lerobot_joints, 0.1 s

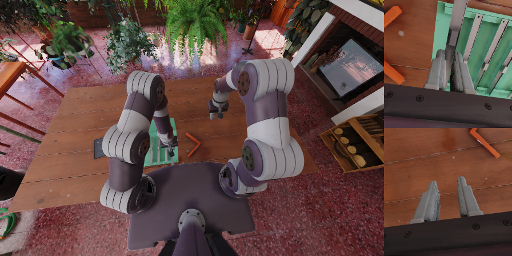R joints 0 4 42 94 0 40 0, 410 -190 1012, -1 0 -100, -1 100 0, 30. L joints -22 44 14 127 -1 -6 23, 314 85 852, 0 0 -100, 0 100 0, 14. Torso joints 758. Base. Camera 9 -9 1616, 49 -6 -87, -12 -99 0
{"right_j1.pos": 0.1, "right_j2.pos": 4.3, "right_j3.pos": 42.0, "right_j4.pos": 94.4, "right_j5.pos": 0.0, "right_j6.pos": 39.5, "right_j7.pos": -0.4, "right_grip.pos": 32, "left_j1.pos": -22.1, "left_j2.pos": 44.2, "left_j3.pos": 14.0, "left_j4.pos": 127.3, "left_j5.pos": -1.0, "left_j6.pos": -5.6, "left_j7.pos": 23.0, "left_grip.pos": 14, "t1.pos": 757.5, "forward.pos": 0.0, "left.pos": 0.0, "turn_left.pos": 0.0}

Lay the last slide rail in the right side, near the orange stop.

{"right_j1.pos": 0.1, "right_j2.pos": 4.4, "right_j3.pos": 42.0, "right_j4.pos": 94.3, "right_j5.pos": 0.0, "right_j6.pos": 39.5, "right_j7.pos": -0.4, "right_grip.pos": 32, "left_j1.pos": -21.9, "left_j2.pos": 44.5, "left_j3.pos": 13.9, "left_j4.pos": 126.8, "left_j5.pos": -1.1, "left_j6.pos": -5.1, "left_j7.pos": 22.9, "left_grip.pos": 10, "t1.pos": 757.5, "forward.pos": -0.1, "left.pos": 0.0, "turn_left.pos": 0.0}
